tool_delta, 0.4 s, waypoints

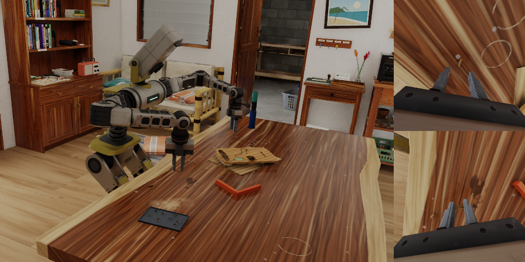R -38 597 1328, -1 99 13, 100 1 4, 20. L 247 616 1947, 1 100 0, 26 0 -97, 44. Base. Camera 669, 2 31 95, 100 -6 0

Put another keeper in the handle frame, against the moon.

R566598510486524549480 L500500500500500500500 B500500500
